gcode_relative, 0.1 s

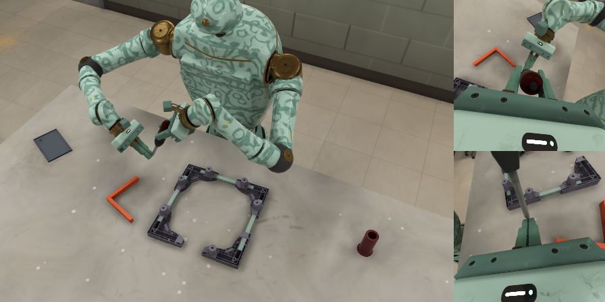R 501 -101 95, 0 78 -63, 100 0 0, 2. L 502 -27 243, 12 -75 -65, -96 -24 10, 32. Base. Camera 1201 548 1134, -60 -30 -74, -44 90 0

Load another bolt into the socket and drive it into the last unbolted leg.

T1 G91 G1 X0.0 Y0.0 Z0.0 A0.0 B0.0 C0.0 S0.2
T2 G91 G1 X-0.3 Y-0.5 Z-1.8 A0.0 B0.0 C0.0 S21.6
